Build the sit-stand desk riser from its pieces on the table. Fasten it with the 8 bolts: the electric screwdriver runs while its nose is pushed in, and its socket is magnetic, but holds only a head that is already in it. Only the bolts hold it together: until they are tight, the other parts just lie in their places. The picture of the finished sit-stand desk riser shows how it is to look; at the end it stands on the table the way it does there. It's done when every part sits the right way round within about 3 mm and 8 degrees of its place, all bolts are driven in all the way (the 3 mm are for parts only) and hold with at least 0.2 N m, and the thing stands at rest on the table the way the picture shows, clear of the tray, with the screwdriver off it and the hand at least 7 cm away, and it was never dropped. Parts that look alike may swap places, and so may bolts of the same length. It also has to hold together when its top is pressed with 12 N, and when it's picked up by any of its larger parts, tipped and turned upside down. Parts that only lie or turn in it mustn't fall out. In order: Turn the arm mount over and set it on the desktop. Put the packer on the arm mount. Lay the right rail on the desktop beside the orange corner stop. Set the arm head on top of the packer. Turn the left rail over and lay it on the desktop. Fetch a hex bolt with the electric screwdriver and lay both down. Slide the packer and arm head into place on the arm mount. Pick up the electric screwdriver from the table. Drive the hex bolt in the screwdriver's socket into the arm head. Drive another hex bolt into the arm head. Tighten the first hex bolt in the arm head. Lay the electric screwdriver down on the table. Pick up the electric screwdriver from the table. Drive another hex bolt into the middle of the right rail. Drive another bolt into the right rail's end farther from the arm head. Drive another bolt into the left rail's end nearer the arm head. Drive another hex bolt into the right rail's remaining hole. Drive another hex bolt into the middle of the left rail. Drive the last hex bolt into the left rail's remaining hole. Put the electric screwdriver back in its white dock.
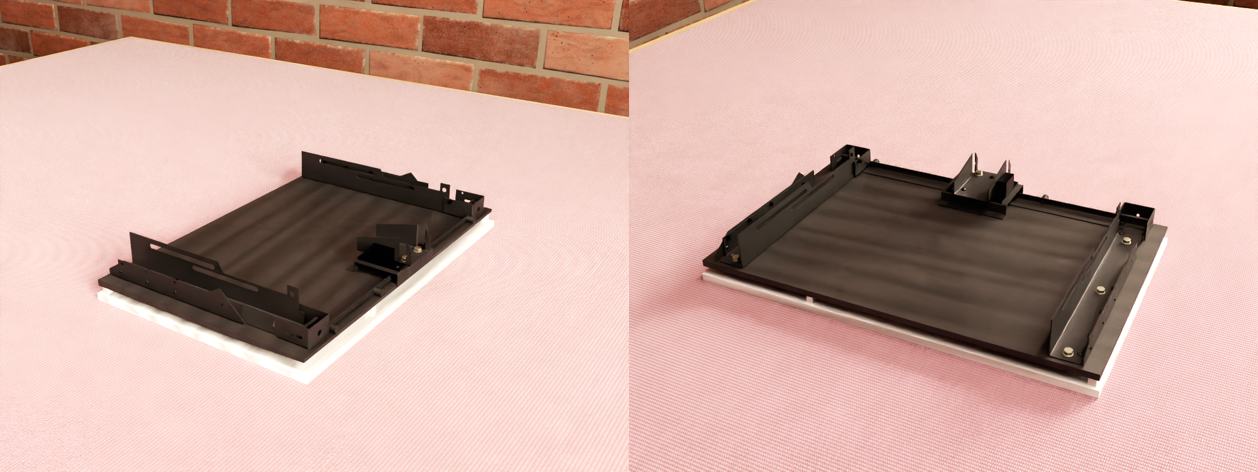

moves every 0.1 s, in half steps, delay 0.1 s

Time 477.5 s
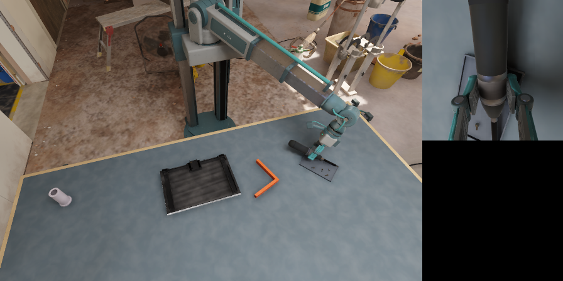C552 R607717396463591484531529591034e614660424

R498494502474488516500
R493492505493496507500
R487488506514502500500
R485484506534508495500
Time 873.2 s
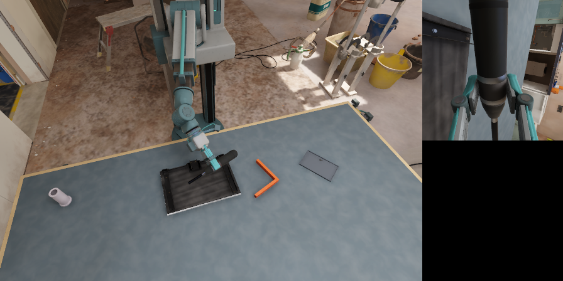C552 R503693368551557435538418458034e472652427

R576510522488462562500
R575514520490460562500
R575516520494460561500
R575516520494458559500
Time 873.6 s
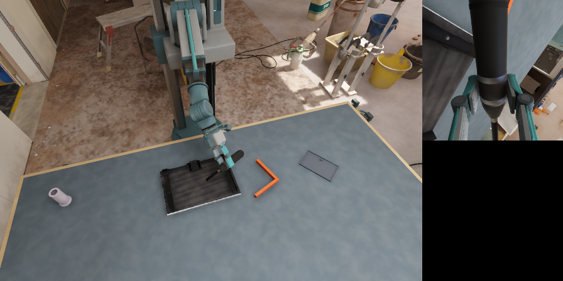C552 R513696371541569440572435474034e486648428

R575514520496456559500
R575514520498454559500
R575514518500454557500
R575514518502452556500
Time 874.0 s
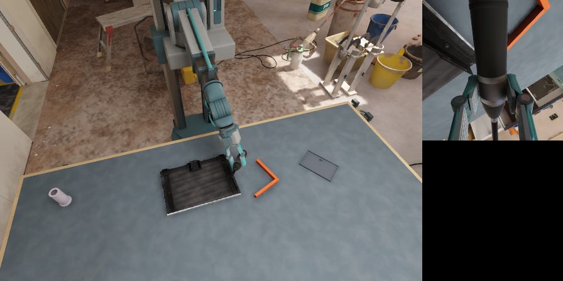C552 R524699374530579447592462496034e501646426

R577512520503450554500
R578512521505450554500
R578512523509448551500
R578512523511448551500
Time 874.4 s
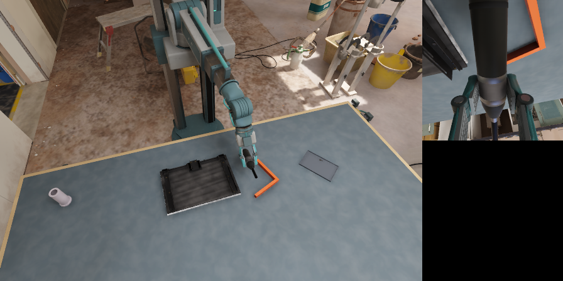C552 R535701376518587454597491521034e517645424

R576512524513446549500
R576512524515444548500
R576512524517444546500
R576512522519444546500
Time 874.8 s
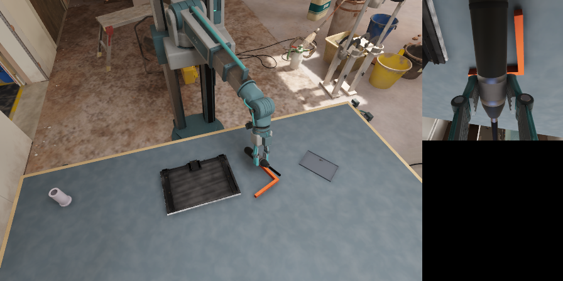C552 R547703380503593464584517552034e538644421

R578512523520444544500
R578514523524442541500
R578514523526442539500
R578514521528442539500
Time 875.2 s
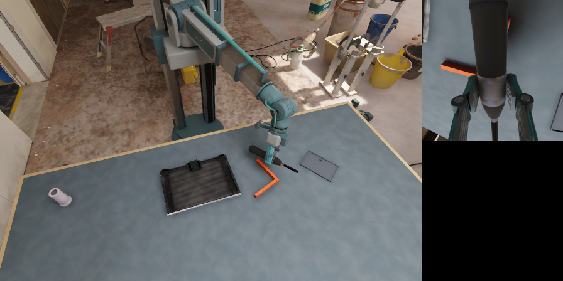C552 R557704382491596472562527574034e551645419

R578512521529442536500
R578510521531442534500
R580512521535442532500
R577514520537442531500
